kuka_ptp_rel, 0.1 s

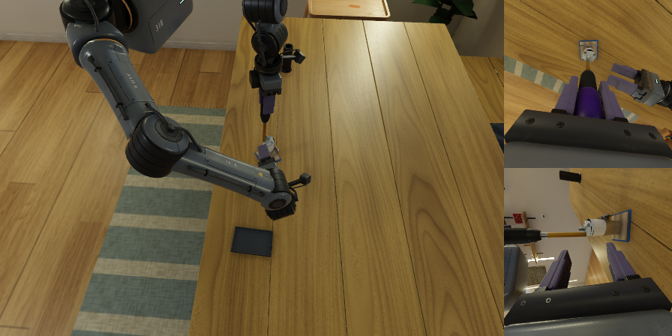R joints 77 41 -118 71 -37 74 -89, 437 -171 110, -46 83 -31, 38 -13 -92, 60. L joints 100 -4 -94 89 -85 10 37, 405 -94 248, 0 0 -100, 57 -82 0, 35. Torso joints 734. Base. Camera 617 -759 918, -21 54 -81, 93 36 0

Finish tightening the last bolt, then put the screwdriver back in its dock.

L: PTP_REL {A1 0.11, A2 0.02, A3 0.10, A4 0.04, A5 -0.09, A6 0.11, A7 0.03}
L: GRIP(25.2)
